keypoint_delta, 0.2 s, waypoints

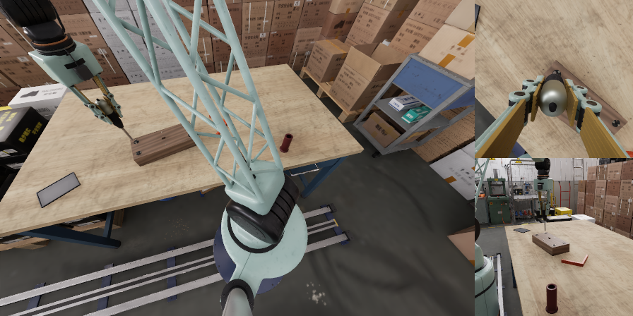R -514 431 512, -3 100 1, 51 1 86, 35. Base. Camera 668, 0 82 57, 100 0 0

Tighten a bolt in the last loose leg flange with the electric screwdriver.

R501499499506501511494501491 B500500500
